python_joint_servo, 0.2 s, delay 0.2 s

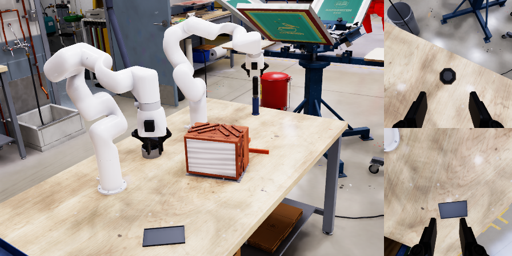R joints 5 -33 -8 137 -6 75 -123, 376 -365 286, 1 -2 -100, 84 54 0, 34. L joints -26 -30 -24 141 -46 63 -91, 216 690 271, -22 45 -86, 90 44 0, 62. Camera 1299 -1315 907, -57 73 -39, 80 59 -7
right.servo_j([0.080, -0.572, -0.139, 2.393, -0.102, 1.301, -2.151])
right.gripper.move(0.034)
left.servo_j([-0.445, -0.531, -0.415, 2.468, -0.801, 1.101, -1.588])
left.gripper.move(0.062)

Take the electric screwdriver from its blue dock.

right.servo_j([0.009, -0.437, -0.277, 2.269, -0.121, 1.293, -2.206])
